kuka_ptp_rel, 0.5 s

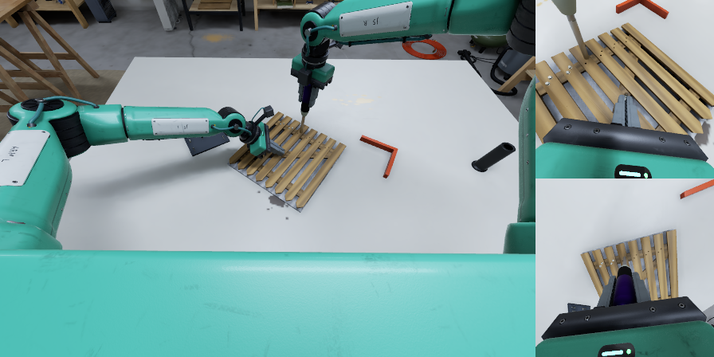R joints 109 19 -124 79 -66 68 89, 681 -118 170, 1 -1 -100, -64 -76 0, 29. L joints 76 29 -103 94 -80 30 -33, 581 -38 36, 6 -71 -70, -100 -8 0, 2. Torso joints 594. Base. Camera 122 1 609, 52 0 -85, 1 -100 0

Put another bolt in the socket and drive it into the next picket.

R: PTP_REL {A1 -0.14, A2 0.07, A3 -0.06, A4 -0.01, A5 -0.10, A6 -0.12, A7 -0.05}
R: GRIP(0.0)
L: GRIP(0.0)
